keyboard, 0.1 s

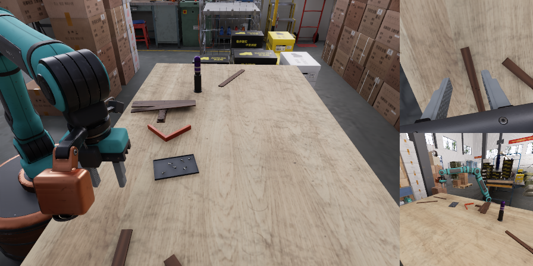R -197 370 352, 1 100 0, 100 -1 -2, 46. Base. Camera 572, -1 58 82, 100 1 0

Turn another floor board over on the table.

> a1 f12 s1
